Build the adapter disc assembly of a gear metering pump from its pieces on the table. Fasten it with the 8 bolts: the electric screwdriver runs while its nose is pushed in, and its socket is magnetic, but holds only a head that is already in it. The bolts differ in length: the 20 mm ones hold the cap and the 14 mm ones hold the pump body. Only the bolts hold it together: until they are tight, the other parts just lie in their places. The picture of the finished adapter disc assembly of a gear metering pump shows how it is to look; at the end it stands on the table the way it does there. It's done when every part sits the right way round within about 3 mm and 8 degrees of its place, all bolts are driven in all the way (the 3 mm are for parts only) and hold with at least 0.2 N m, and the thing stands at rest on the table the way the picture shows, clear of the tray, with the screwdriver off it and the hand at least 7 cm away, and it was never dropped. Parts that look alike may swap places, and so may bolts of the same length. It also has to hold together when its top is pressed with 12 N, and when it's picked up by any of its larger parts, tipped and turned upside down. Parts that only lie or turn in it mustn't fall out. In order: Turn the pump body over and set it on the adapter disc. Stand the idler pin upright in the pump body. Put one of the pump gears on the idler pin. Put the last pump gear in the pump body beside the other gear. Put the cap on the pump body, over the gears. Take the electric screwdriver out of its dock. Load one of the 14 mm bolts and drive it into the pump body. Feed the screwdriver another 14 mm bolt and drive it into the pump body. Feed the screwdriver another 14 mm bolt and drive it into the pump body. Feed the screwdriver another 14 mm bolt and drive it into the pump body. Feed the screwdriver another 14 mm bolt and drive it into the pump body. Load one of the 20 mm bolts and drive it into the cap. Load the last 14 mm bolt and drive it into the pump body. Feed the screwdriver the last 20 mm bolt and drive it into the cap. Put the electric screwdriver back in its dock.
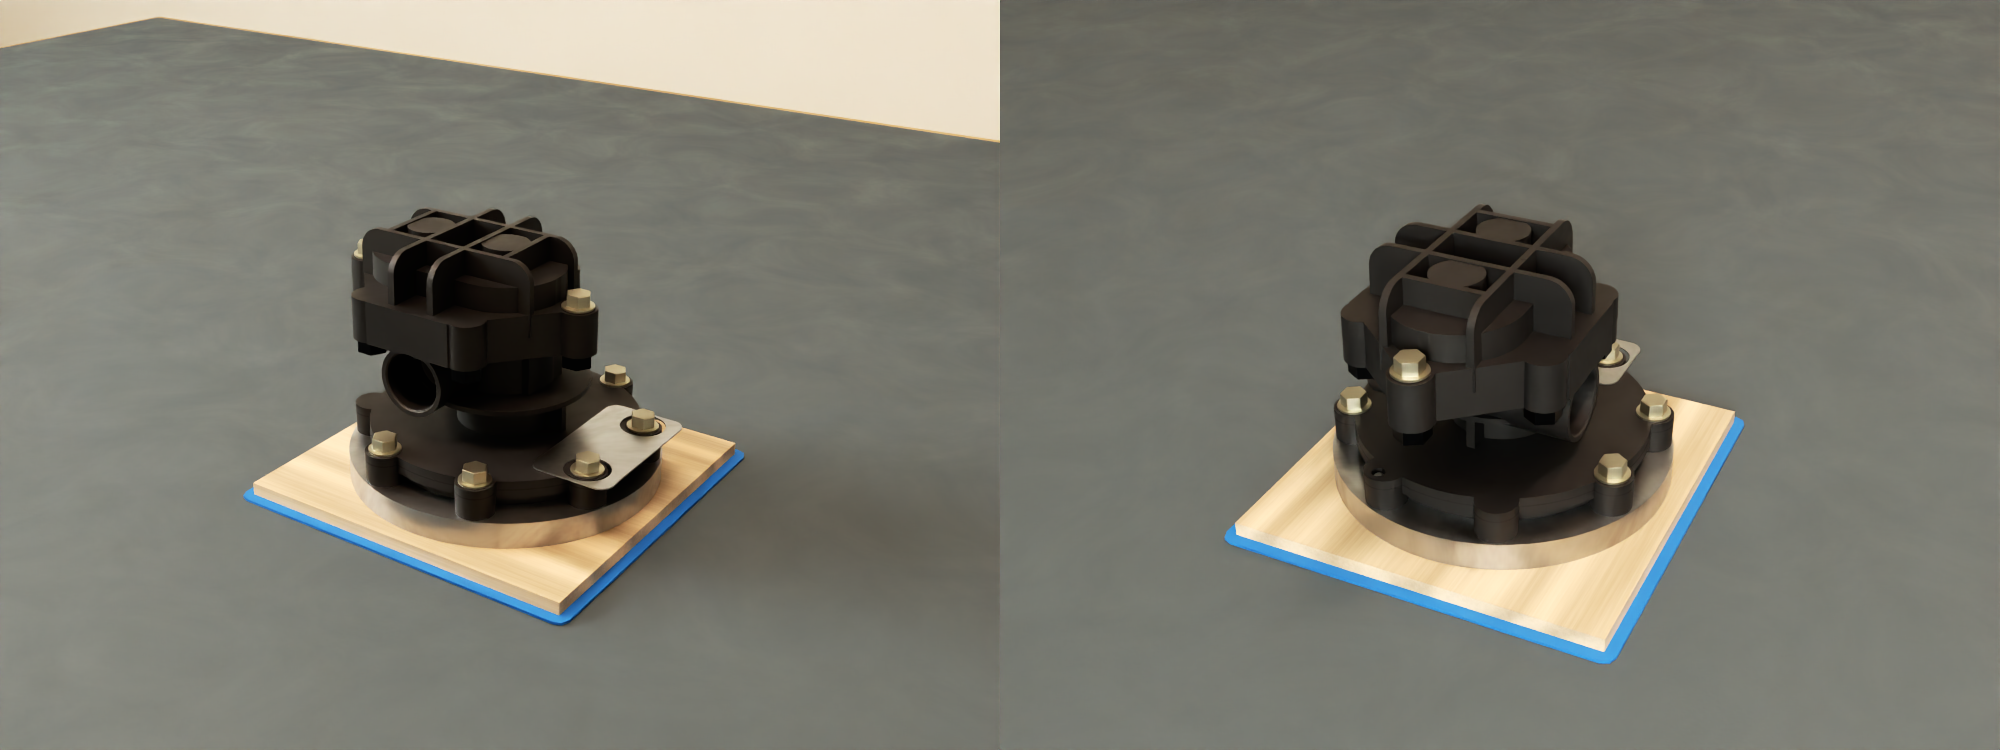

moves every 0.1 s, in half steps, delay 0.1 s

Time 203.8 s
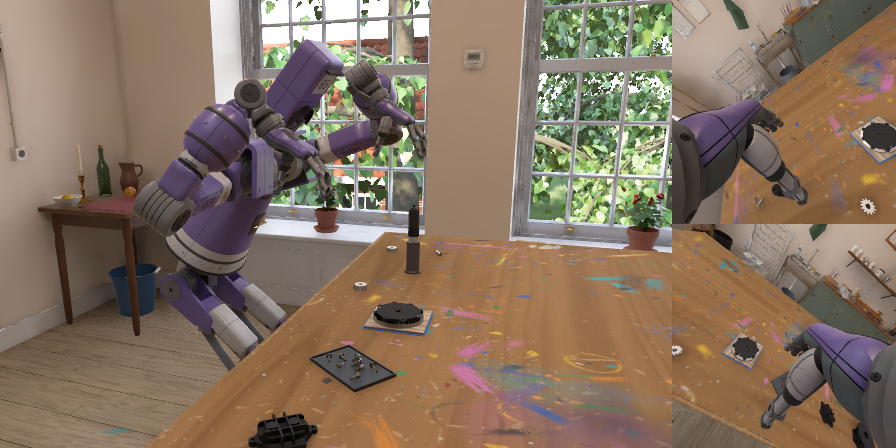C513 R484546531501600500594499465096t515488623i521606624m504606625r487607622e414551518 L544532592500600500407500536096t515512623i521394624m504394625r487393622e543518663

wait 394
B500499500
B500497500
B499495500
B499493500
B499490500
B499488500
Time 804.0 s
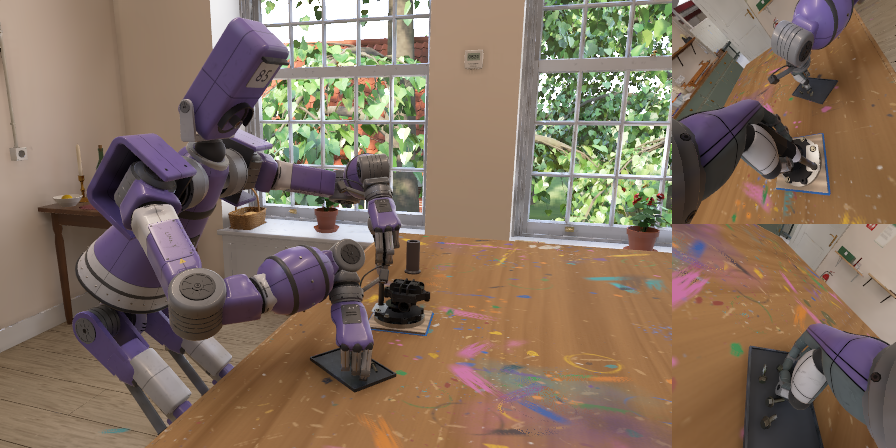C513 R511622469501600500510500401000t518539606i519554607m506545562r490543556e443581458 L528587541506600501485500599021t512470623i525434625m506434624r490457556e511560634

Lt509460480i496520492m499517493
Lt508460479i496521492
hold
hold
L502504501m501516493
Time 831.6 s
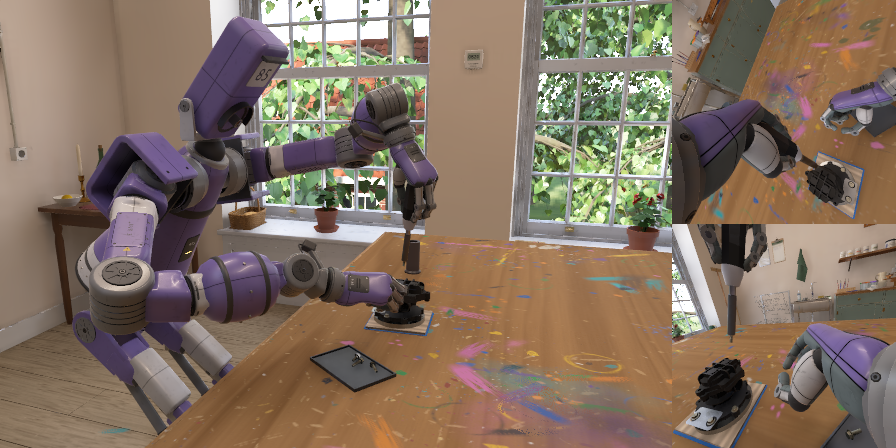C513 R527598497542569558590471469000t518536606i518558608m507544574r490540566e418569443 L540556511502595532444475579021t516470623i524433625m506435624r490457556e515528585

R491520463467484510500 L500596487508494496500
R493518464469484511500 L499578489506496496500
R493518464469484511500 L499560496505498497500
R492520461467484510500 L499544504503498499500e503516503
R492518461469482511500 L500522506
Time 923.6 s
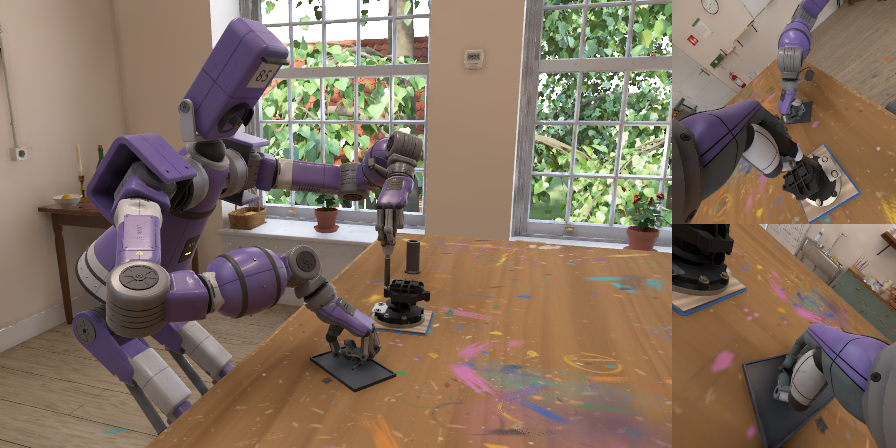C513 R510622484501600500598499478002t518534606i518560608m506544574r490540566e423573446 L532574535505600496536502593020t515471624i524434625m505438624r490457556e516555621

Ri500501500 Lt504465485m500513494
Li497520493
L498510499
hold
L502510501
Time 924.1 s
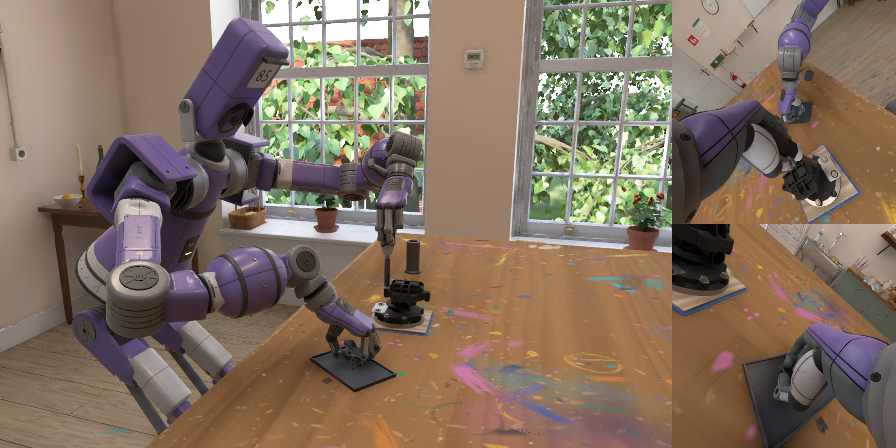C513 R510622484501600500598499478003t518534606i518560608m506544574r490540566e423573446 L532574535505600496536502593020t515471624i524434625m505438624r490457556e516555621

hold
Lt505466485
hold
hold
Ri500499500
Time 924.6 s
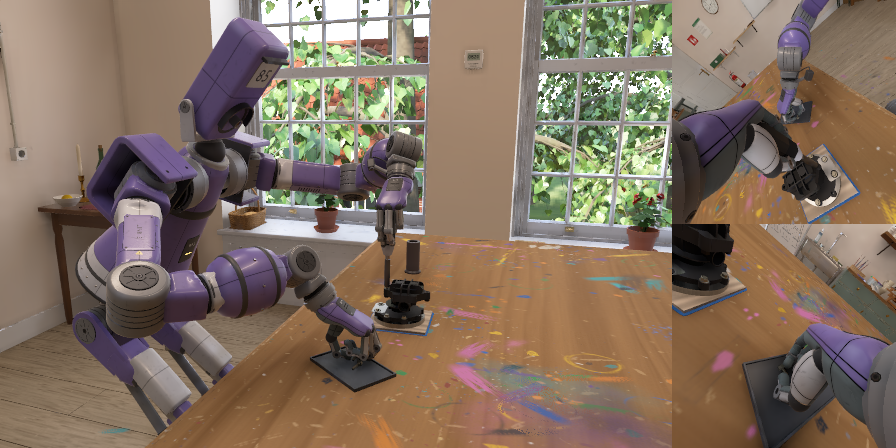C513 R510622484501600500598499478003t518534606i518560608m506544574r490540566e423573446 L532574535505600496536502593020t515471624i524434625m505438624r490457556e516555621

hold
L500510500
hold
R500502500
Rt499502500i500497500
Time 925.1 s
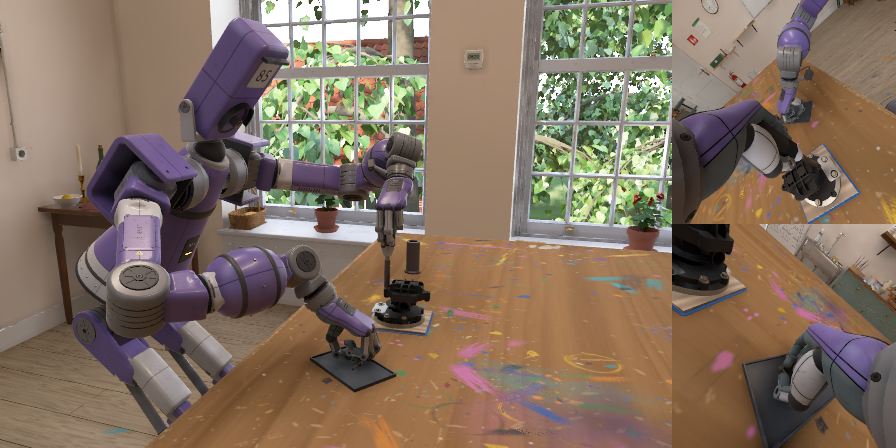C513 R510622484501600500598499478002t518534606i518560608m506544574r490540566e423573446 L532574535505600496536502593020t515471624i524434625m505438624r490457556e516555621

Rt500501500i500498500 L502510501
Rt500503498i500496498m500500498r500501498
Rt501506497i501495497m500500497r500500497
Rm500500497r500500497 L500510500
R503502499m500500497r500500497
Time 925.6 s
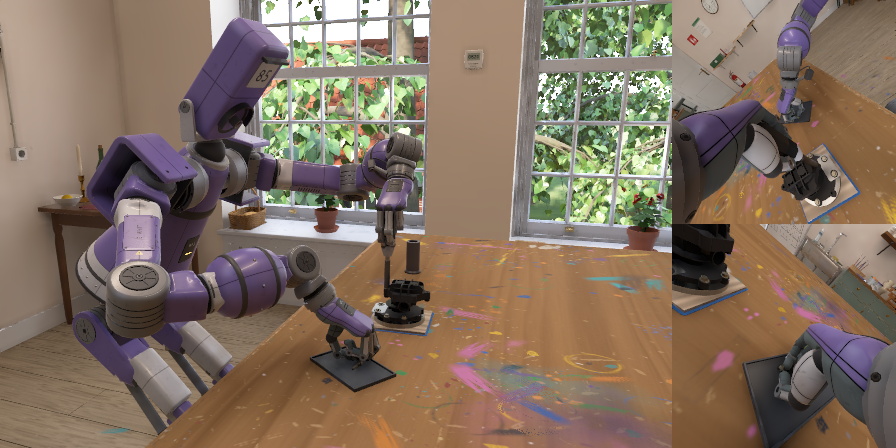C513 R509623484501600500598499478000t518537604i519556606m506543572r490540564e423573446 L532575535505600496536502593020t515471624i524434625m505438624r490457556e516555621

Ri500497499m500500497r500500497
Rt500503499m500500497
R500502500i501496499m500500497r500501497 L500510500t499465484m501510495
Rt500504499m500500497 Lt492465485i498523492m501506497
Rm500500497r500501497 L496510501t485467486m501503498
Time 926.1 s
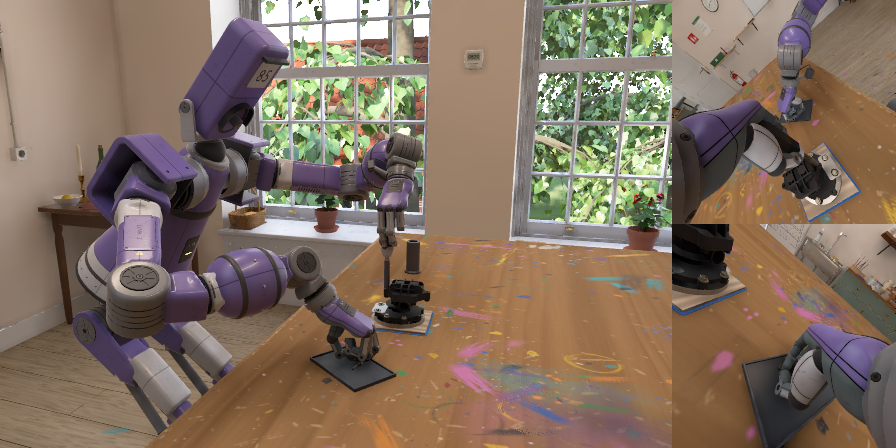C513 R510623484501600500598499478000t518539605i519555606m506544568r490540560e423574446 L533575535506600497535501594016t530470623i523432625m505445622r490457556e516555621

Ri500496499m500500497 Lt485467486i498522492
Rt500504498m500501498r500501498 Lt491467485i498521492m501508496
Rm500501498 Lt498469487i498520493m501512496
Rt501505498i501495498m500501499r500501499 Lm500514494
Rr500501499 Lt504469487
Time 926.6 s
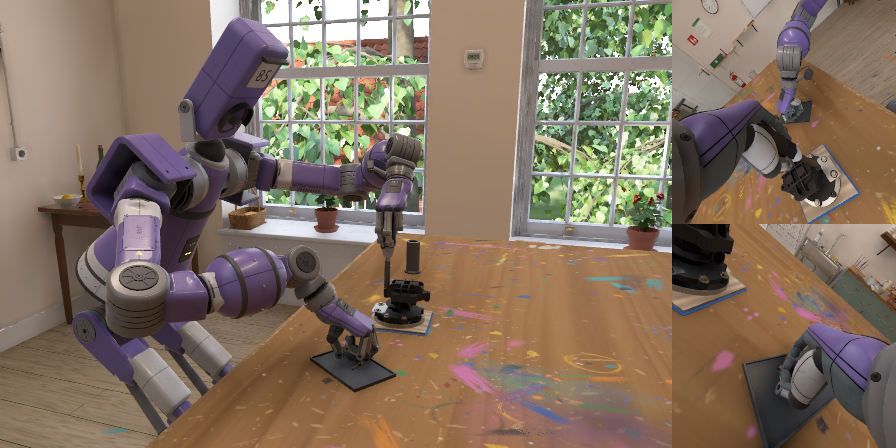C513 R510623484501600500598499478000t518539605i519554607m506544563r490542556e423574446 L532575535505600496536502593020t511470623i524434625m506436624r490457556e516555621

Lt505468487
hold
L502512501t506467486m500515494
hold
hold
